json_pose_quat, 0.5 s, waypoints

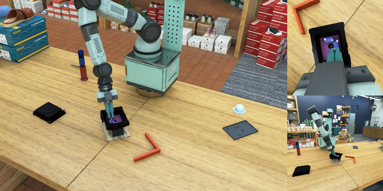R 416 -14 85, 32 35 -88, 74 -67 0, 6. Camera 1320 670 973, -72 -40 -57, -48 88 0
{"arm": {"position": [0.416, -0.014, 0.085], "rotation": [0.099, -0.887, -0.392, -0.222], "gripper": 0.006}}

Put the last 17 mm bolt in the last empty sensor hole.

{"arm": {"position": [0.416, -0.014, 0.086], "rotation": [0.099, -0.886, -0.397, -0.220], "gripper": 0.021}}
